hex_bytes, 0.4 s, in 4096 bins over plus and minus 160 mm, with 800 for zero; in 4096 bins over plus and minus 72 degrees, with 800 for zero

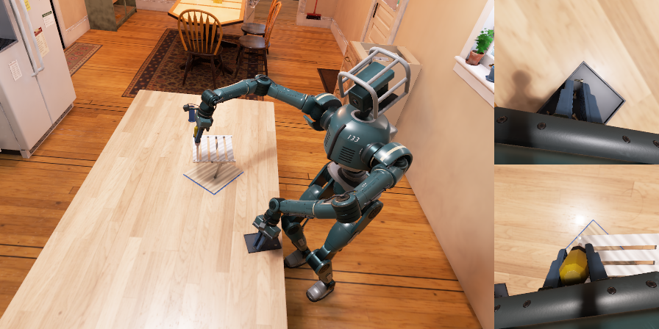R -155 902 1245, -28 96 -9, -31 0 95, 28. L 147 1159 849, -32 90 -30, -69 0 73, 12. Base. Camera 1180, 6 64 76, 100 -9 0

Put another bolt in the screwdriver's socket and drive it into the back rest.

7FB7FF821800800800DE27ED7FD821800800800E44800800800
